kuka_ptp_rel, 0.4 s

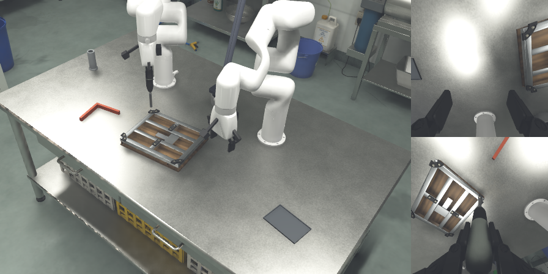R joints 42 -34 -7 142 -4 71 79, 319 -160 1021, 1 0 -100, -67 -74 -1, 31. L joints -27 -26 30 145 15 58 -18, 401 301 950, 1 0 -100, -18 -98 0, 89. Camera 1370 960 1989, -60 -46 -66, -63 78 3

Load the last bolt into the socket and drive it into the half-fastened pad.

R: PTP_REL {A1 -0.06, A2 0.22, A3 -0.05, A4 0.24, A5 -0.02, A6 -0.46, A7 -0.08}
R: GRIP(0.0)
